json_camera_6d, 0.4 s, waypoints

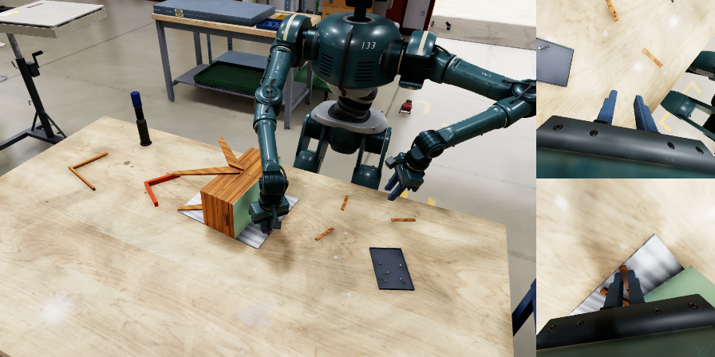R -5 155 1171, -8 68 73, -91 25 -34, 10. L 380 42 1157, -28 65 71, -2 -74 67, 30. Base. Camera 860, 1 -79 -61
{"right": {"position": [-0.005, 0.155, 1.171], "rotation": [0.415, 0.691, -0.592, -0.906, 0.253, -0.339], "gripper": 0.010}, "left": {"position": [0.380, 0.042, 1.157], "rotation": [-0.959, -0.173, -0.223, -0.023, -0.741, 0.671], "gripper": 0.030}, "base": [0.000, 0.000, 0.000]}

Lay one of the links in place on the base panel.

{"right": {"position": [0.001, 0.157, 1.169], "rotation": [0.535, 0.596, -0.599, -0.842, 0.325, -0.430], "gripper": 0.009}, "left": {"position": [0.379, 0.042, 1.157], "rotation": [-0.960, -0.172, -0.223, -0.023, -0.741, 0.671], "gripper": 0.030}, "base": [0.000, 0.000, 0.000]}
